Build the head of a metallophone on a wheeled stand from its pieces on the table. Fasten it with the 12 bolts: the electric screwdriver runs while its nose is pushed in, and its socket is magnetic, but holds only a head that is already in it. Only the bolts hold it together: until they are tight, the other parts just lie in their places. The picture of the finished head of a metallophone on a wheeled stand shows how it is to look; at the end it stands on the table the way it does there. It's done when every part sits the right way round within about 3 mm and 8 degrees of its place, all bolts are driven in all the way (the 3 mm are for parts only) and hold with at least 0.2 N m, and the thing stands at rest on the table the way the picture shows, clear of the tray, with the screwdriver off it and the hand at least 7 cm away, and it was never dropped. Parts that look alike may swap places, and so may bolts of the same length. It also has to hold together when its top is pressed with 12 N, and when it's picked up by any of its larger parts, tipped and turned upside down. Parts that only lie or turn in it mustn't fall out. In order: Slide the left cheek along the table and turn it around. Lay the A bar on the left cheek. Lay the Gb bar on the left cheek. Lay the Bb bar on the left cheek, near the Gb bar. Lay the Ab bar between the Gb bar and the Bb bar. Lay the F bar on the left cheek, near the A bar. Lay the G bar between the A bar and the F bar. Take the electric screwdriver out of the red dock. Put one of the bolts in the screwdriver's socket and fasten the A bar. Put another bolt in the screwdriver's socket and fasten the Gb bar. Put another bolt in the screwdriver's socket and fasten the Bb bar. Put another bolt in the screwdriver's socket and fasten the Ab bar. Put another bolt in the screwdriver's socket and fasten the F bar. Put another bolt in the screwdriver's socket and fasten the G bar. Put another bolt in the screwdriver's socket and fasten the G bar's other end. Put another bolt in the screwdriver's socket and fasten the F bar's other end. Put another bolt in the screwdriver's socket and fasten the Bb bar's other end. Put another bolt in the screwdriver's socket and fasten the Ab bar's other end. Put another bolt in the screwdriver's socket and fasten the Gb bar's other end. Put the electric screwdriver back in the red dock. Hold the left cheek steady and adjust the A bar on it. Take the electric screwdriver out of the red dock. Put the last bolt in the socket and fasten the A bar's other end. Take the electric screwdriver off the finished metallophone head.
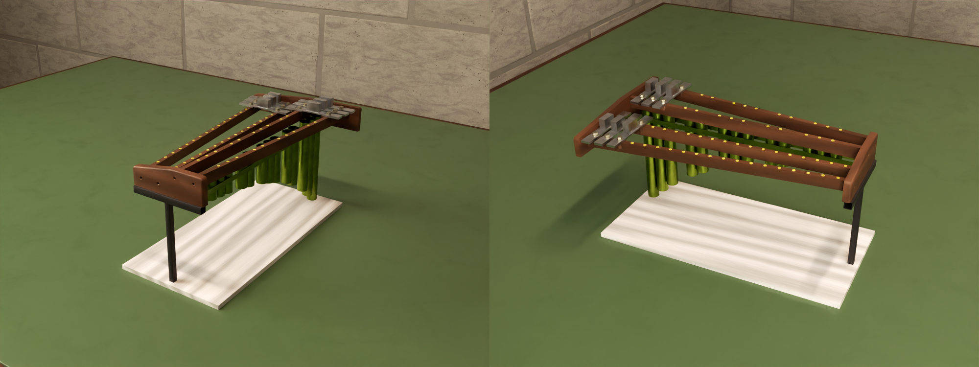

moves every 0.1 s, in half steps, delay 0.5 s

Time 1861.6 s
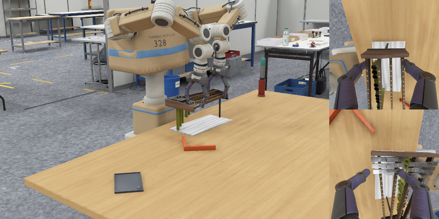C516 R536621713486598513429481568066t500458646i500541647e502520689 L566622764493599508571511431077t500550646i500457646e594523799

Rt500505500i500495500
Rt500505500i500495500
Rt500505500i500495500
Rt500505500i500495500
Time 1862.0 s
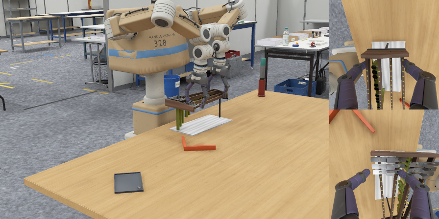C516 R536621713486598513429481568062t500461646i500540647e502520688 L566622764493599508571511431077t500550646i500457646e594523799

Rt500501500i500495500
Rt500499500i500495500
R499498502t500505499i500494499
Rt500514497i500482495
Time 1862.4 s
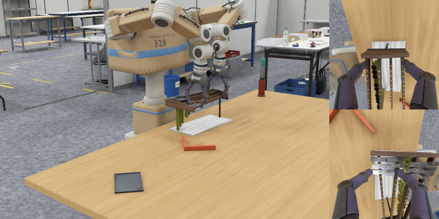C516 R536621713486598513429481568052t500466646i500535647e502520688 L566622764493599508571511431077t500550646i500457646e594523799

Rt500522494i500470490
Rt500523493i500466487
Rt500523493i500465487
hold
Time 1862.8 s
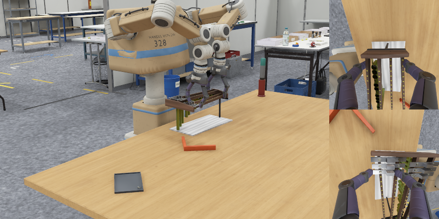C516 R536621713486598513429481568050t500466646i500532647e502520688 L566622764493599508571511431077t500550646i500457646e594523799

hold
hold
hold
hold
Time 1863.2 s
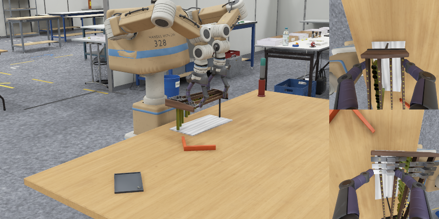C516 R536621713486598513429481568047t500468646i500532647e502520689 L566622764493599508571511431077t500550646i500457646e594523799

hold
hold
hold
Rt500523493
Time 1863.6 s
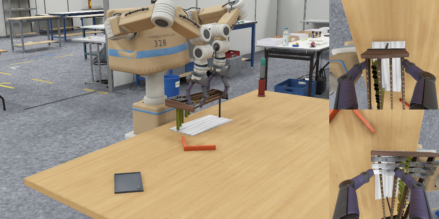C516 R536621713486598513429481568047t500468646i500532647e502520689 L566622764493599508571511431077t500550646i500457646e594523799

hold
hold
hold
hold
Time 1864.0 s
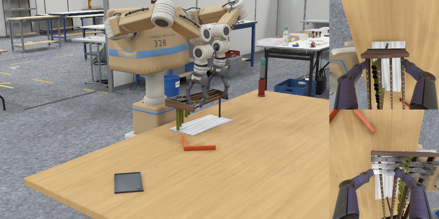C516 R536621713486598513429481568047t500468646i500532647e502520689 L566622764493599508571511431077t500550646i500457646e594523799

hold
hold
R497498500500496500500
R497498500500492500500
